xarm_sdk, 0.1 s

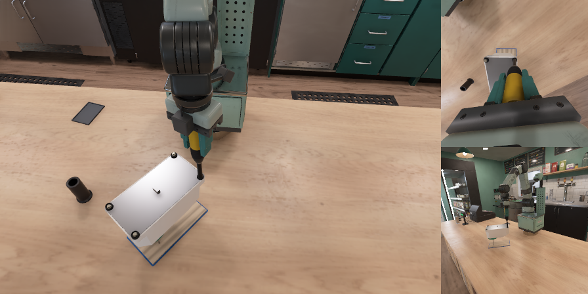R 378 21 323, 0 0 -100, 44 90 0, 32. Camera 726 97 756, -62 -5 -78, -8 100 1
arm.set_servo_cartesian([378.1, 21.0, 323.0, -179.8, -0.1, 154.1])
arm.set_gripper_position(289)

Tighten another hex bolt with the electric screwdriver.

arm.set_servo_cartesian([376.8, 20.2, 330.1, -180.0, 0.1, 154.0])
arm.set_gripper_position(0)
